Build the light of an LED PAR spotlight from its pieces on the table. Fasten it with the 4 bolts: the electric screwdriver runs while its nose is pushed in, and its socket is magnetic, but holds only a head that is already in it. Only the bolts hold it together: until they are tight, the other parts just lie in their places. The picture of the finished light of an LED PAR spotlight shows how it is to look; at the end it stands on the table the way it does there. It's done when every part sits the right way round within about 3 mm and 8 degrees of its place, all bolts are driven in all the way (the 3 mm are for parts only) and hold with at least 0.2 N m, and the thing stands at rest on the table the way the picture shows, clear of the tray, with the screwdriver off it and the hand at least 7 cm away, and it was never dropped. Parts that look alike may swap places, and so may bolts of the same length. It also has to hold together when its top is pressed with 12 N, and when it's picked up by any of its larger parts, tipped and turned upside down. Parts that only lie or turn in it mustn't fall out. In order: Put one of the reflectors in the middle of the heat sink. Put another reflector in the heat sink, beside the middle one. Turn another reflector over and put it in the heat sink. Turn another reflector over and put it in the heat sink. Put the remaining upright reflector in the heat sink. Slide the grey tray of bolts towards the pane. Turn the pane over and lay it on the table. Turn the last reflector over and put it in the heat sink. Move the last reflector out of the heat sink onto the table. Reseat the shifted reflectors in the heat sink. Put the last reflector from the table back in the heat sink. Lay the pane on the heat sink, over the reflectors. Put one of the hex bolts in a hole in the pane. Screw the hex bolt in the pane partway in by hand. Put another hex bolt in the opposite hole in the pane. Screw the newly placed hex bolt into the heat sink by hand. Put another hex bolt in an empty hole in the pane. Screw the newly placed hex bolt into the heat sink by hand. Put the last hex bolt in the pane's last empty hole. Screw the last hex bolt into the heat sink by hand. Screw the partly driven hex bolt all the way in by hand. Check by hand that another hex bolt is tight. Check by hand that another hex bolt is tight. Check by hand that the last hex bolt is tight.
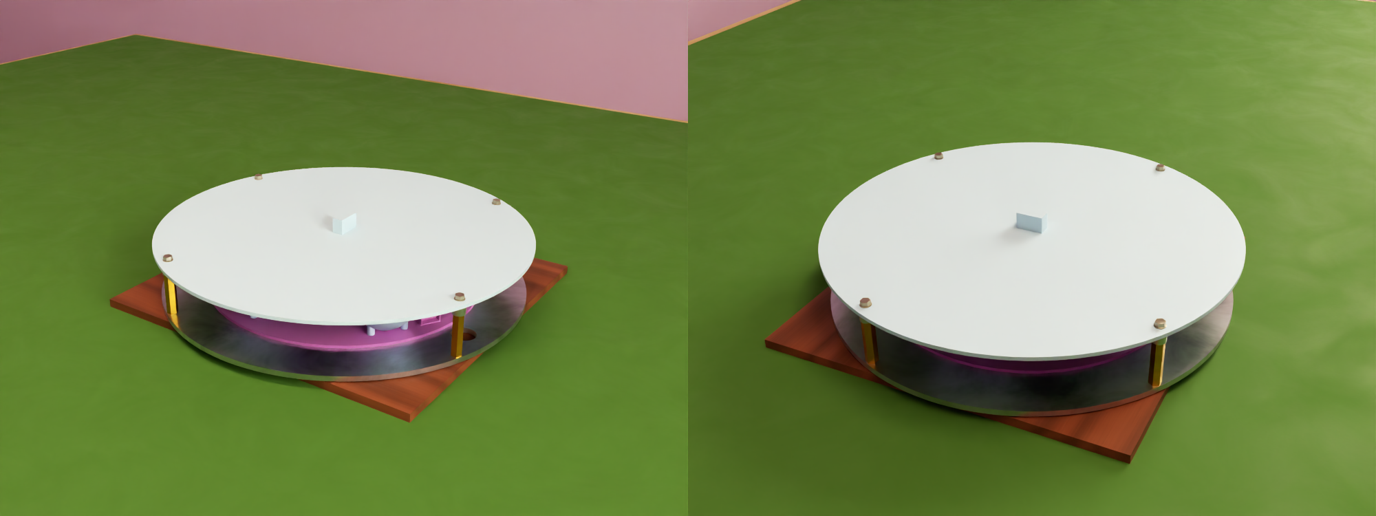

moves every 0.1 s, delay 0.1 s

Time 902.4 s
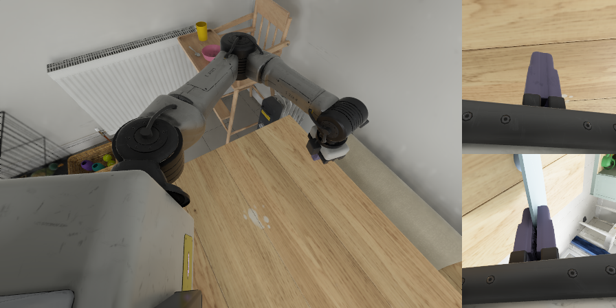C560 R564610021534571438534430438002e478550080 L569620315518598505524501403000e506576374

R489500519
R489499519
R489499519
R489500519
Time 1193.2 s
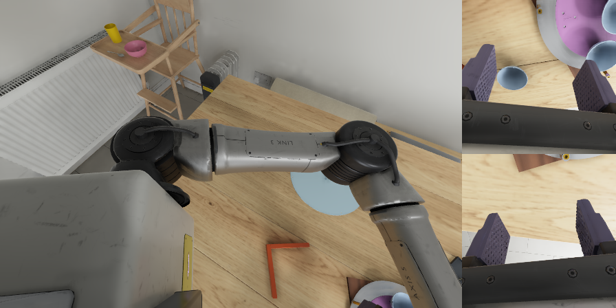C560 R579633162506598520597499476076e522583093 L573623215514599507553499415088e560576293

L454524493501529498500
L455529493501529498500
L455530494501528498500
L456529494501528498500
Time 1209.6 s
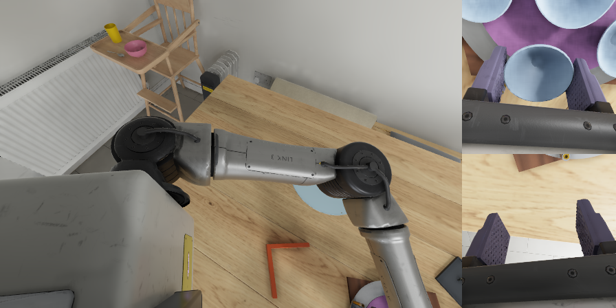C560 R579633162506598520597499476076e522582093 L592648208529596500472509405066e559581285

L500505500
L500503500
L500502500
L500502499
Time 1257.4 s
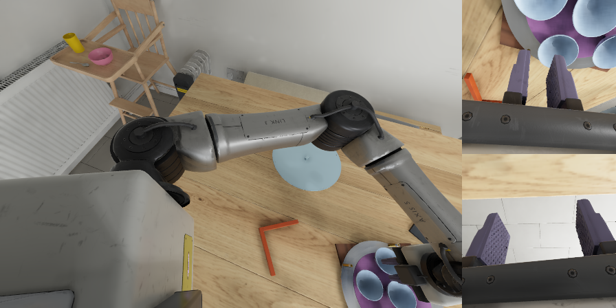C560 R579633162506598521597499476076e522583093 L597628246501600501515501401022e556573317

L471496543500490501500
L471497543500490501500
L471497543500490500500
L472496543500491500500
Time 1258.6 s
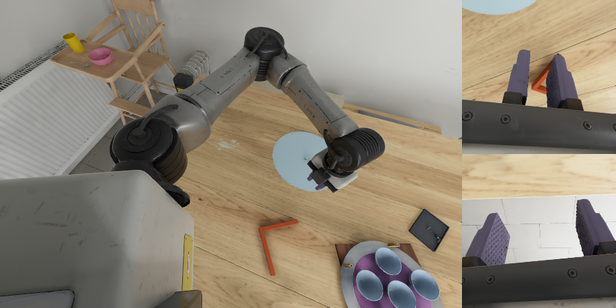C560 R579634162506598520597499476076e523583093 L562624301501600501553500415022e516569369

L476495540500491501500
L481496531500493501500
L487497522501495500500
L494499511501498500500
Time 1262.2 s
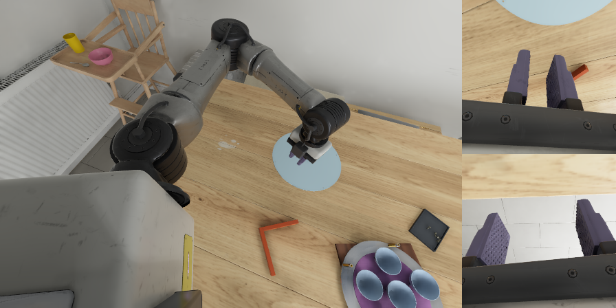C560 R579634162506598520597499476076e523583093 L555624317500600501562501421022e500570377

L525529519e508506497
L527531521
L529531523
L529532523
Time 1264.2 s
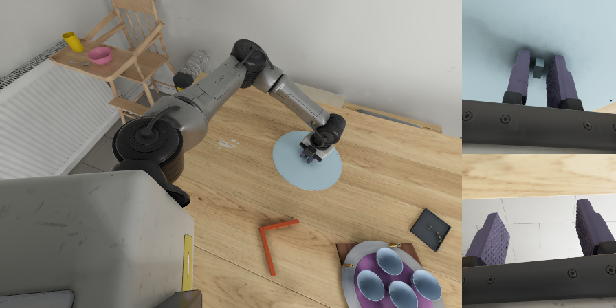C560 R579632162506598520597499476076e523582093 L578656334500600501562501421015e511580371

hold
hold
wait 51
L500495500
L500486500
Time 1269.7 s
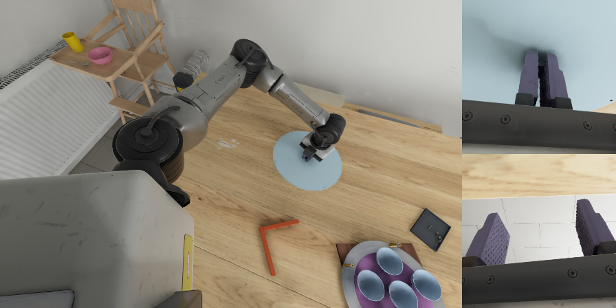C560 R579632162506598520597499476076e523582093 L578656334500600501562501421007e511580371

L502476496
L505469487500502500500
L508470476500504500500
L511478467500506500500
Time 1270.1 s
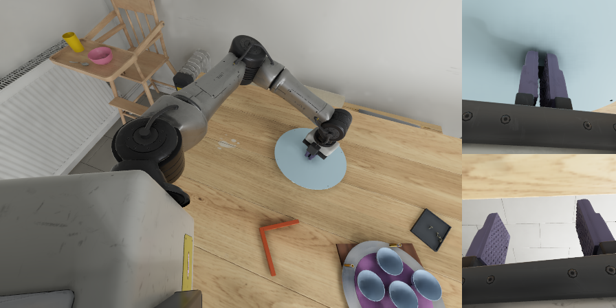C560 R579632162506598520597499476076e523582093 L579646331500600501560501420007e512576371

L512485461500507500500
L513488458499507500500
L513488459499507500500
L513488459500508500500e528495479
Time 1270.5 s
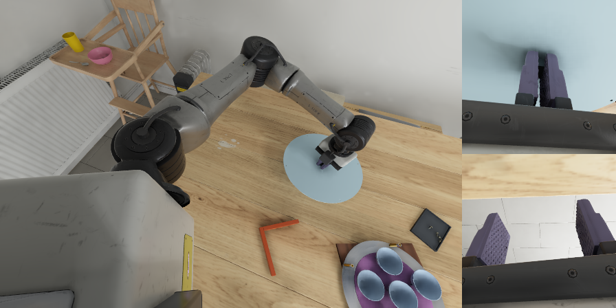C560 R579632162506598520597499476076e523582093 L584639315500600501553501415007e523576364

L512488459500508500500
L512487459500507500500
L512487458500507500500
L513487459500507500500
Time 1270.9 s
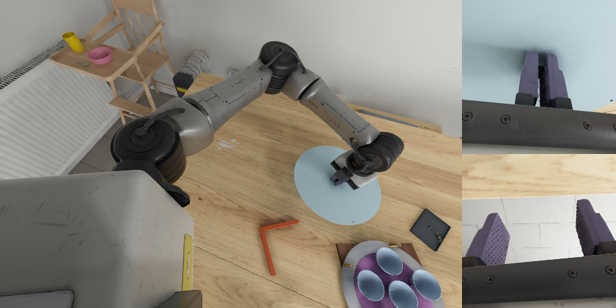C560 R579632162506598520597499476076e523582093 L589635298500600501543501410007e534574354

L514488459500507500500
L514489460499507500500
L514493459500508500500e523496468
Re500500500 L515499459500508499500
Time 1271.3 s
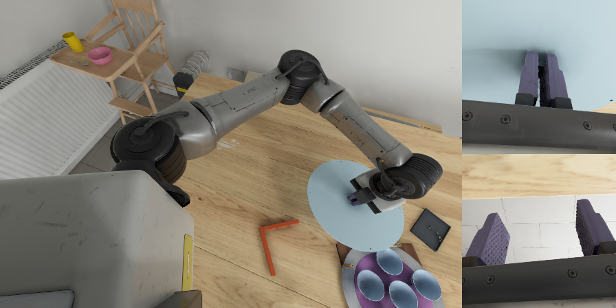C560 R579633162506598520597499476076e523582093 L594630281500600501534501406007e544573341

L515503457500508499500e522501464
L513505458500507500500
L513501459500507500500
L514502459499507500500
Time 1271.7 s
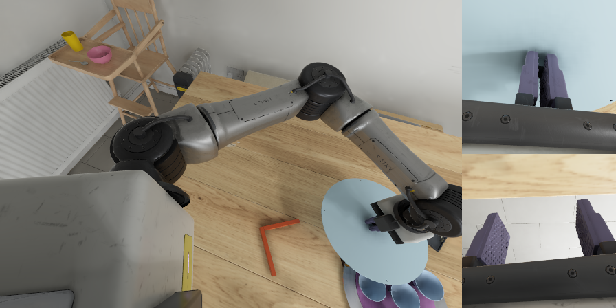C560 R579631162506598520597499476076e523582093 L600629263500600501523501403007e553572326

L513503460500507499500
L512503460500507499500
L513503459500508500500
L513503458500508500500
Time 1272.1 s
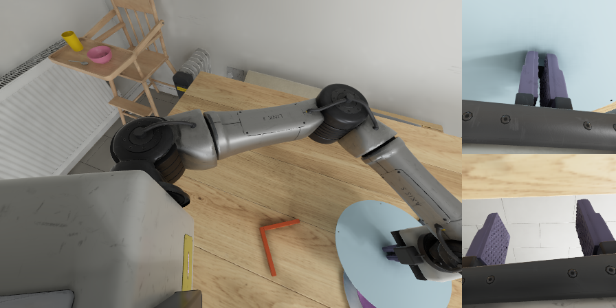C560 R579631162506598520597499476076e523582093 L605631246501600501513501401007e558574309

L512504458500507499500
L512506461500506499500
L510509469500505500500
L507513480500504500500
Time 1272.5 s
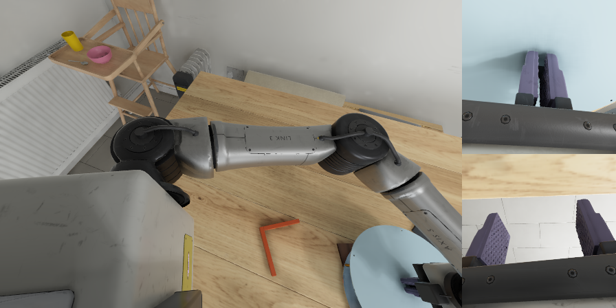C560 R579631162506598520597499476076e523582093 L610633230500600501503501400007e560576291

L505515490
L502513497
L501508499
L501505500
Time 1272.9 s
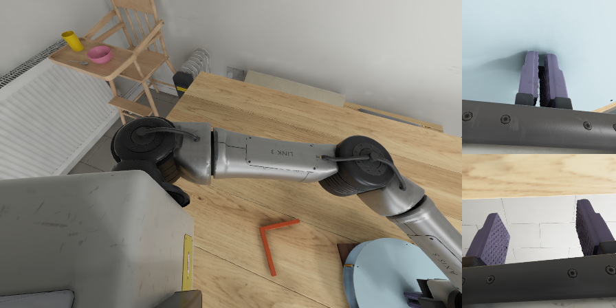C560 R579631162506598520597499476076e523582093 L612639226501600501500501400007e559579287

L502504500
L501504500
L501503500
hold
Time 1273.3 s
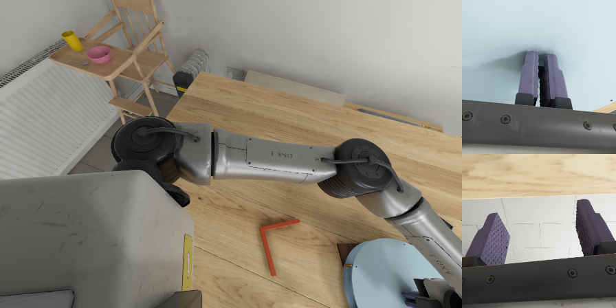C560 R579631162506598520597499476076e523582093 L612641225501600501500501400007e559580286

hold
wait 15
L500501500
L500502500500501500500
L500502500
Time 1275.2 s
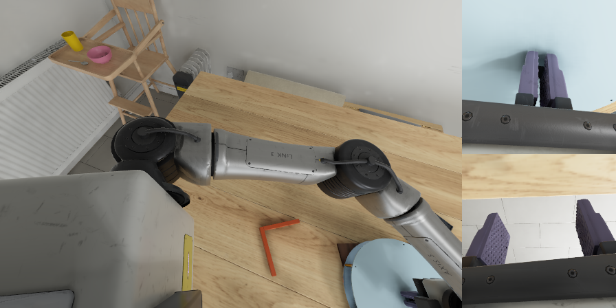C560 R579631162506598520597499476076e523582093 L613641226501600501500501400007e559581286

L500502500
hold
L501502501
hold
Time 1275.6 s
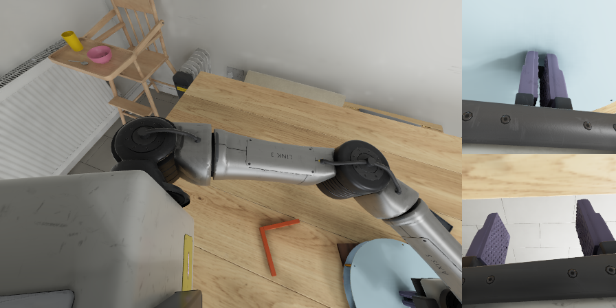C560 R579631162506598520597499476076e523582093 L612642226501600501499501400007e559581286

L500501500
hold
hold
hold
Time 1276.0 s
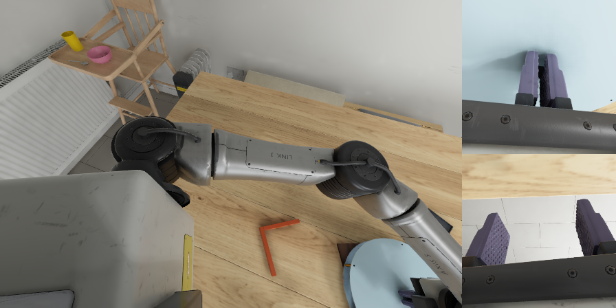C560 R579631162506598520597499476076e523582093 L613643226501600501499501400007e559581286

hold
hold
hold
hold
L500500500
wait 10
L501499500
L501498500
hold
hold
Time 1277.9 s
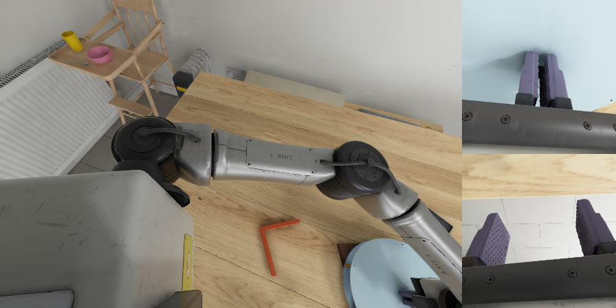C560 R579631162506598520597499476076e523582093 L613642226501600501499501400007e559581286

hold
hold
L500500500
L500501500
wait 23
L500500500500499500515
hold
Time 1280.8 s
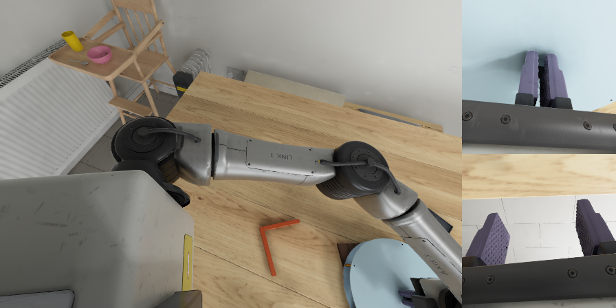C560 R579631162506598520597499476076e523582093 L613643226501600501499501400007e559582286

hold
hold
hold
hold
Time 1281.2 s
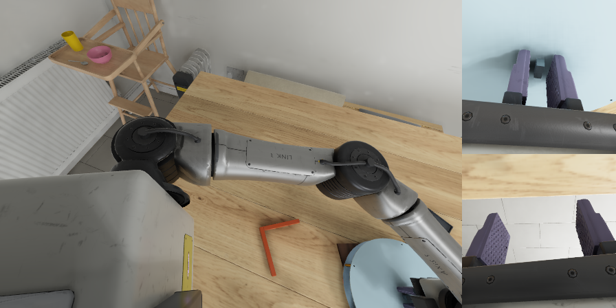C560 R579631162506598520597499476076e523582093 L613643226501600501500501400022e559582286

L500498499
L500491499
L500483499
L498479500
L496479500
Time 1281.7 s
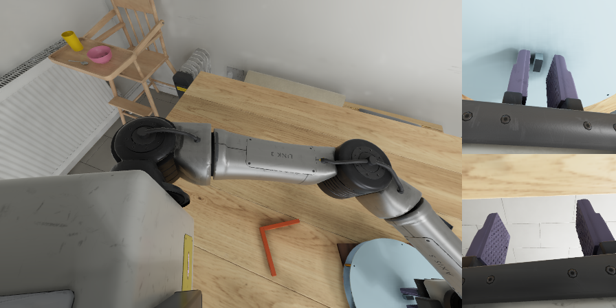C560 R580631162506598520597499476076e523582093 L613638225501600501500501400022e559578287

L495482500
L495486500500501500500
L497491500
L498493500
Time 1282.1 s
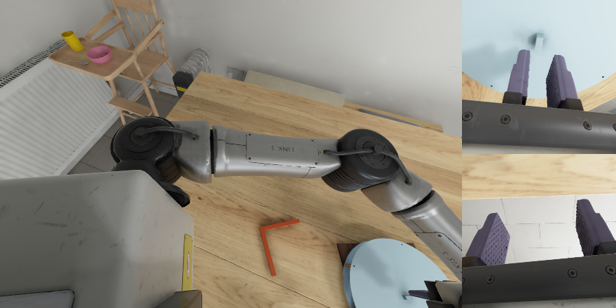C560 R580631162506598520597499476076e523582093 L611631225501600501499501400022e560575289

L499495500
L499496500
L499497500
L499498500
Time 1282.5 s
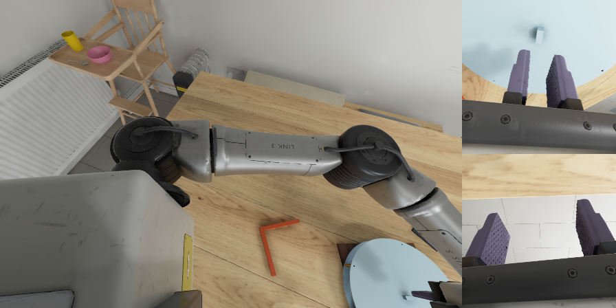C560 R579631162506598520597499476076e523582093 L610629225501600501499501400022e560574289

hold
hold
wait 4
L500499500
hold
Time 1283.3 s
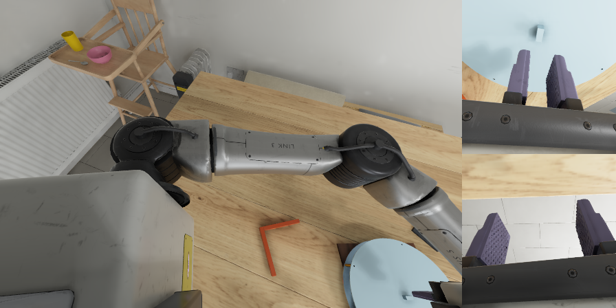C560 R579631162506598520597499476076e523582093 L610629225501600501499501400022e560574289

hold
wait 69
R500499500
R500492500
R500482500
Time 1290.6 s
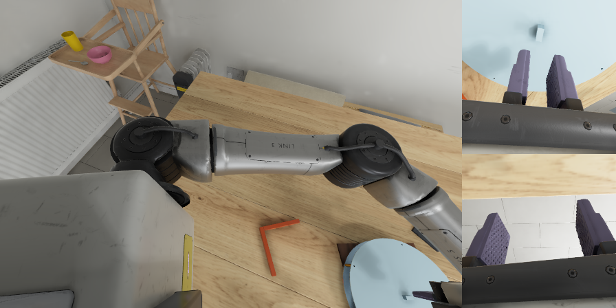C560 R579630162506598520597500476076e523581093 L610628225501600501499501400022e560574289

R500476499
R500476499
R500484499
R500493500
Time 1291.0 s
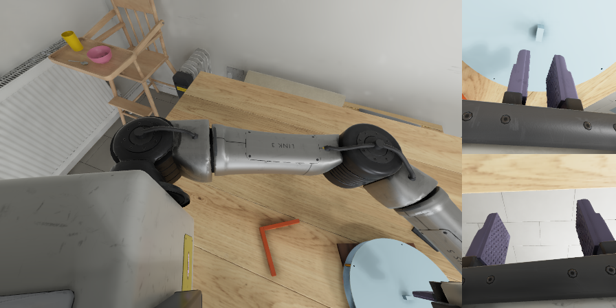C560 R579621162506598520597499476076e523579092 L610628225501600501499501400022e560574290

hold
hold
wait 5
B502502505
B504509516
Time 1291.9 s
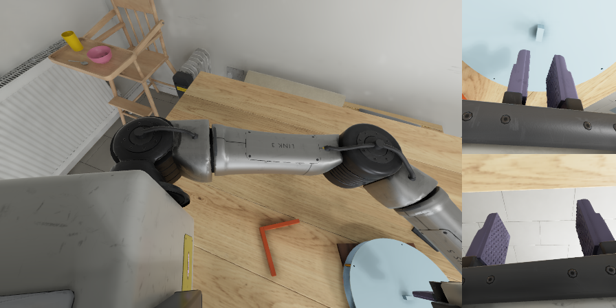C560 R579621162506598520597500476076e523579092 L610628225501600501499501400022e560574290

B508517531
B513525546
L502500503 B517531559
B521536568
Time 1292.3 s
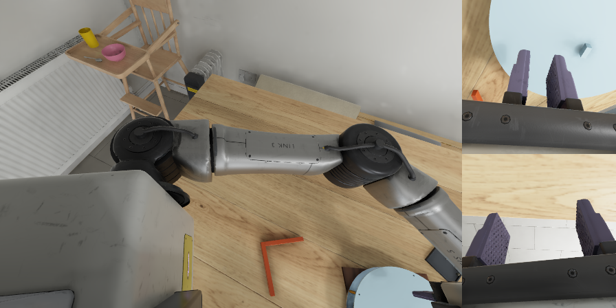C561 R580620162506598520597499476076e523579093 L610628225501600501499501400022e560574290

B525538573
B528538576
B529536576
B529532571
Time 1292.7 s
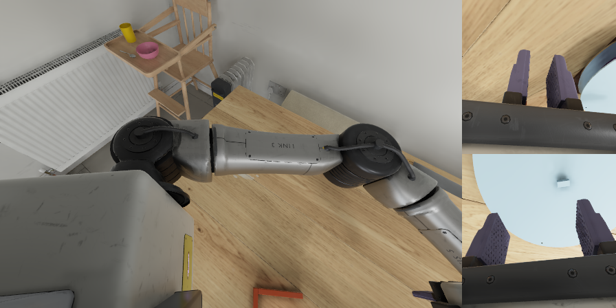C560 R580621162506598520597500476076e523579092 L610628226501600501499501400022e560574290

B527527564
B523521553
B518515541
B513509527
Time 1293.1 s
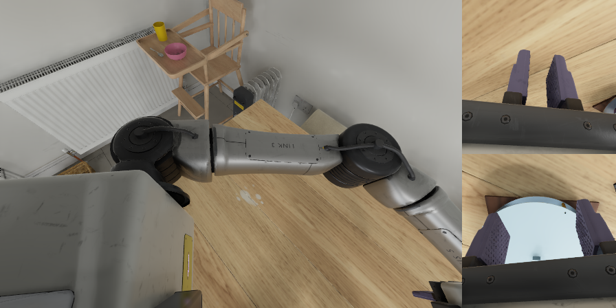C560 R580621162506598520597500476076e523579092 L610628226501600501499501400022e560574289

hold
hold
hold
hold
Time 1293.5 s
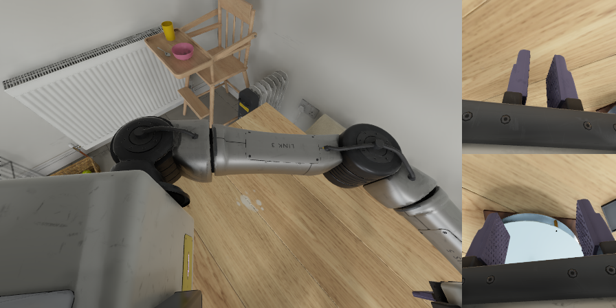C560 R579621162505598520597500476076e523579092 L610629225501600500499500400022e560574290

hold
hold
hold
hold
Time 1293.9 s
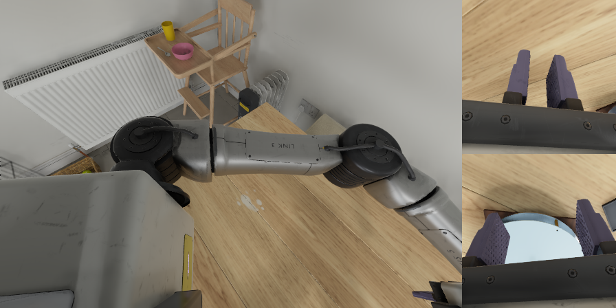C560 R579621162506598520597499476076e523579092 L610629225501600501499501400022e560574289

hold
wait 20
R500500500500500500518
R505502495499499500500
R512505489498497500500
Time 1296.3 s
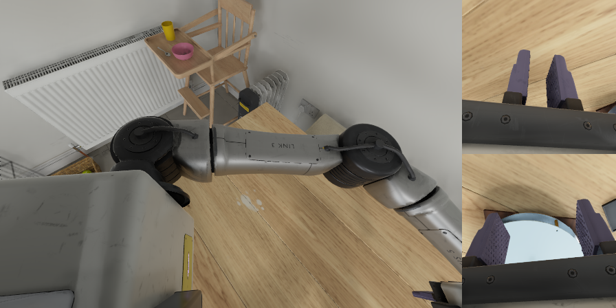C560 R580621162506598520597499476077e523579092 L610629225501600501499501400022e560574289

R521507481497494500500
R528509475496492500500
R532511471495491500500
R534513469495491500500
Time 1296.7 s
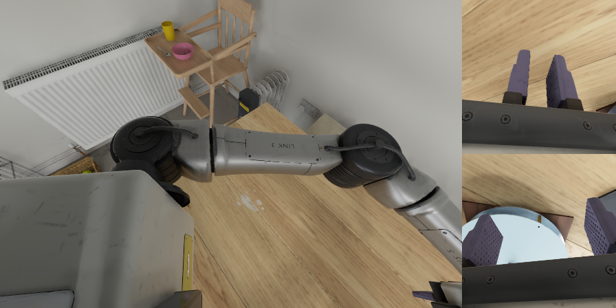C560 R589624153504599516599499485094e525580094 L610629225501600501499501400022e560574289

R534514468495491500500
R534514468494491500500
R535513468494491500500
R536513468495491500500
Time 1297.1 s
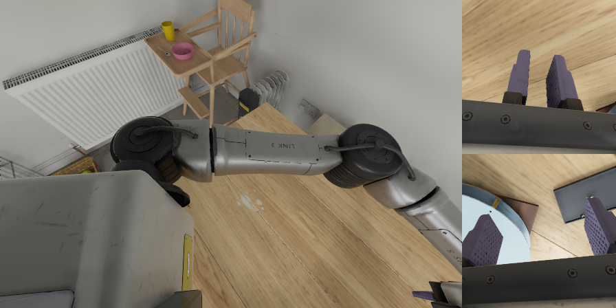C560 R603629140501600509600499498094e531582099 L610629225501600501499501400022e560574289

R535512469495491500500
R533511470494491500500
R527509475495492499500e517499516
R521507480496494499500
